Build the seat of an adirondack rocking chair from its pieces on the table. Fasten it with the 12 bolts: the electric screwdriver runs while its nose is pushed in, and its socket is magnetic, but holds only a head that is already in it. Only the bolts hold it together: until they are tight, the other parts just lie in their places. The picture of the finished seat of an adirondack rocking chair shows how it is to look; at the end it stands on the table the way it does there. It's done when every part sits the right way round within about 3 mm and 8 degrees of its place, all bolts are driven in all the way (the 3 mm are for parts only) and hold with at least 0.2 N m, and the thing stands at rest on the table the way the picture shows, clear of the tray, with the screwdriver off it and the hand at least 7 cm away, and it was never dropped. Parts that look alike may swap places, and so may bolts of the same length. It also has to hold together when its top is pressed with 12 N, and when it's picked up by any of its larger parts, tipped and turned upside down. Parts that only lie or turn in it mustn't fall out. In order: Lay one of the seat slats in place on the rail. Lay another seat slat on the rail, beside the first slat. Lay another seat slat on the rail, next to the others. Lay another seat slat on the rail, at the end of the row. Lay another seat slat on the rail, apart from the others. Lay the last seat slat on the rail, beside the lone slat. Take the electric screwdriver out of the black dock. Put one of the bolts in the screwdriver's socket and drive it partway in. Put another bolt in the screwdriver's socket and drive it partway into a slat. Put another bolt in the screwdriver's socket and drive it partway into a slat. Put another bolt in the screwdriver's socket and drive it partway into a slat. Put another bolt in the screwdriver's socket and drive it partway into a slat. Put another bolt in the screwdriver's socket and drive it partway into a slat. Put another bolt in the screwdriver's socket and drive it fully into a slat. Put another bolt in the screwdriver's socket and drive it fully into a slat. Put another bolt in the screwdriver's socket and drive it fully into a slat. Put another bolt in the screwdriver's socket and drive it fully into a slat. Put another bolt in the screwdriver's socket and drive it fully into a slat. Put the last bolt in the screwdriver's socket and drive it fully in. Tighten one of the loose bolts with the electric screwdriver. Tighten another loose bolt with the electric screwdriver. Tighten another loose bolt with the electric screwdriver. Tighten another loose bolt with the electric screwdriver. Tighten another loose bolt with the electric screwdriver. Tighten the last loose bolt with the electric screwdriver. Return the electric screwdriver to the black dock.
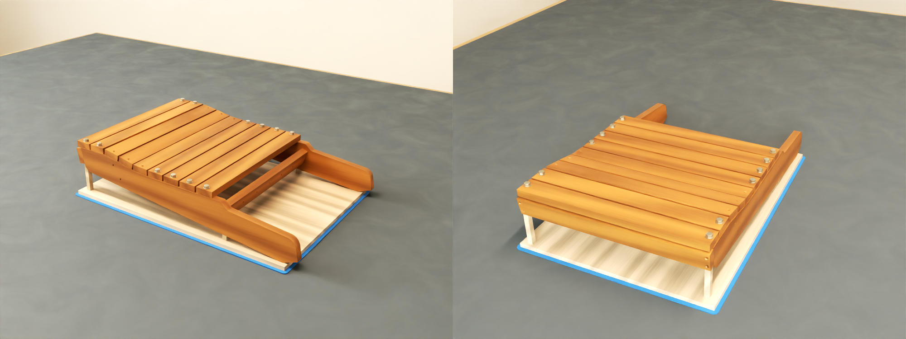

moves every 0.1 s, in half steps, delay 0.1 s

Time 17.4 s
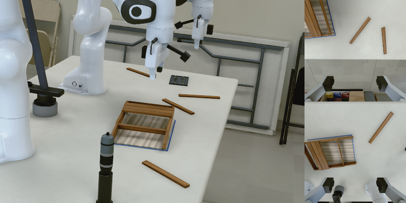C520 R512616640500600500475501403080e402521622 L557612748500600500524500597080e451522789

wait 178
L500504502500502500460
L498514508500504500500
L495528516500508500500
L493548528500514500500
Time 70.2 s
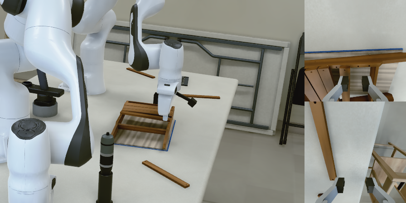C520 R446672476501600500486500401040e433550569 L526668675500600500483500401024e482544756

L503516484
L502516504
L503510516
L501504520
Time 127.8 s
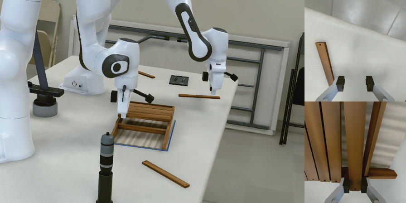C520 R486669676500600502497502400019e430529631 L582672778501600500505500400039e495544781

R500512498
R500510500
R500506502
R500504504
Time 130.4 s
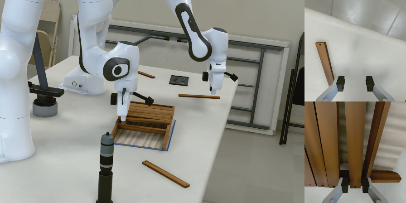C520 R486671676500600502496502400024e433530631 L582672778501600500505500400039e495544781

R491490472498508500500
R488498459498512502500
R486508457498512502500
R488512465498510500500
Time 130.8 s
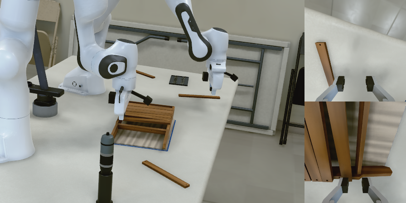C520 R484669671500600501491501400024e428528629 L582672778501600500505500400039e495544781

R493516484
R498514506
R501510516
R501502520
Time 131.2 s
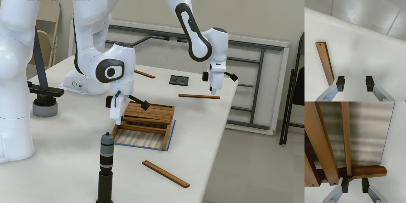C520 R482672667500600501486501401024e430529629 L582672778501600500505500400039e495544781

R503500520
R503500518
R503500512
R502500508
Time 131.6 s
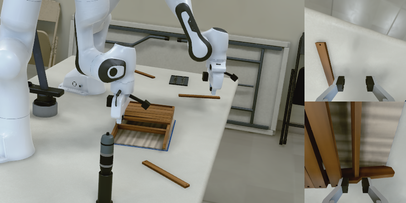C520 R483672671500600500486500401024e431530630 L582672778501600500505500400039e495544781

R500500504
hold
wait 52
L500500502500500500496
L503502512
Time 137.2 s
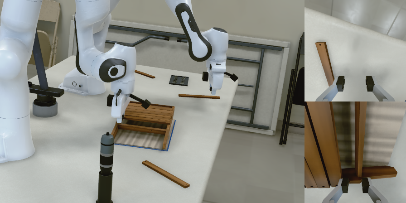C520 R483672672500600500486500401024e431530631 L582672778501600500505500400039e495544781

L509506528
L517514549500498500500
L521520563
L526524569
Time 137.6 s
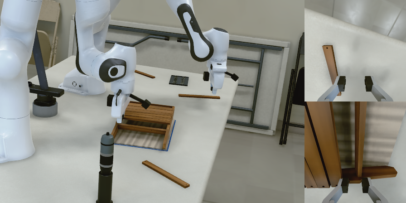C520 R483672672500600500486500401024e431530631 L584674784501600500505500400035e497545783

L525526565e527528519
L516532547
L509534526
L503530512
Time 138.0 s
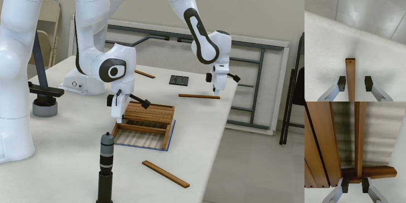C520 R483672672500600500486500401024e431530631 L589680797500600500506500400035e503551788

L500524506
L500516502
L500510500
hold
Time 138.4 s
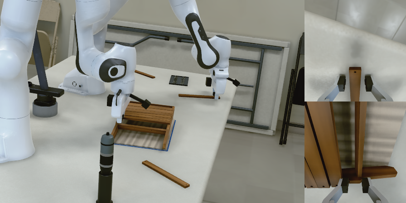C520 R483672672500600500486500401024e431530631 L589685799501600500506500400035e506554788

hold
L500500500500500500464
hold
hold
hold
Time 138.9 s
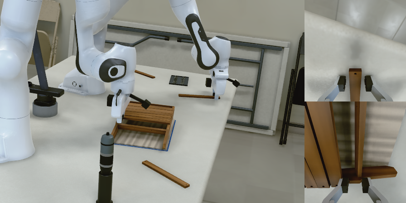C520 R483672672500600500486500401024e431530631 L589686799501600500506500400028e506555788

hold
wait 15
R500498500 L500498500
R500492496 L500488500
R501482490 L498474498
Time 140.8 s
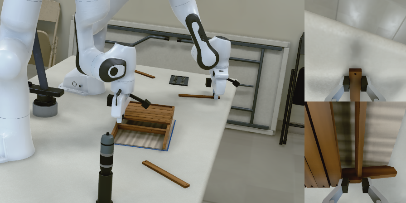C520 R483672672500600500486500401024e431530631 L589685799501600500506500400019e506555788

R505466478 L493458486
R510452465 L486446471
R525446447 L477442447500504502500
R539448434 L466446430500506502500
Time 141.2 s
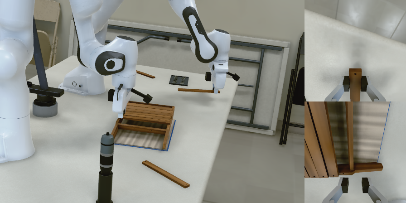C520 R485664666500600501487501401024e423526629 L587676794501600500506500400019e501549788

R544448426 L462450418500506500500e450458471
R542448424 L460450418500506500500
R536448422 L460448416502506502500
R530448418 L459446414
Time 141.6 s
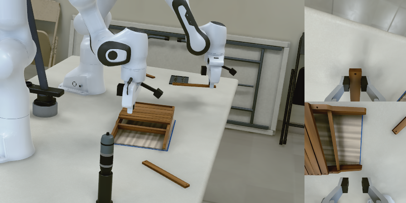C520 R494653650500600501487501401024e413523627 L578665777501600500501500400019e490539783

R530446418 L457452412500506502500
R532446420 L457462414
R536446422 L457474412500506500500
R540446422 L455482408500506500500
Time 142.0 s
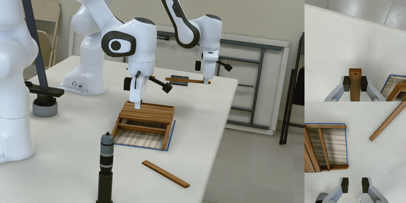C520 R500641633500600501487501401024e405522625 L569655758501600500498501400019e480533780

R540448424 L453490408500508502500
R536450426 L453494408500506502500
R533456434 L453496406500506500500
R527464447 L451498404500506500500
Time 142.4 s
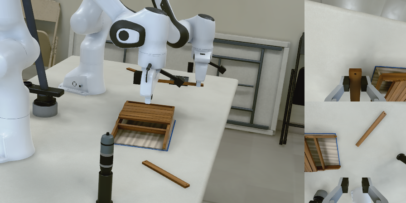C520 R508630616500600501487501401024e404521622 L559653738500600501493501400019e475531777

R520474461 L453500404500506500500
R513484477 L455502404500508500500
R505492490 L453502404e490506466
L453502404498506500500
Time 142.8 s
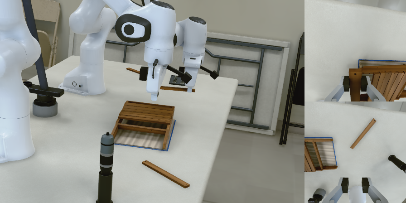C520 R512625609500600501486501401024e405521621 L549653717501600501489502401019e472531772

L453504404500508500500
L453508406500506500500
L453512406500506500500
L455516408500506500500
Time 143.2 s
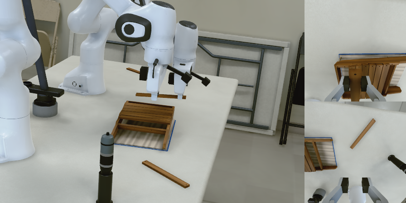C520 R512625609500600500486500401024e405521621 L538654696501600501484502401019e471533764

L455516408498506500500
L457510408498506500500
L457510410500506500500
L460518416500506500500
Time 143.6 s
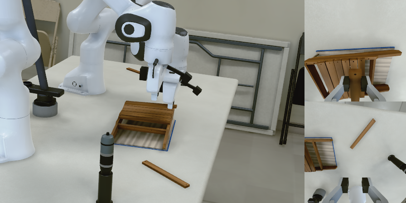C520 R512625609500600500486500401024e405521621 L528657676500600502480502402019e472538755

L471532439e500530460
L486540467498502500500
L495536488
L502526500
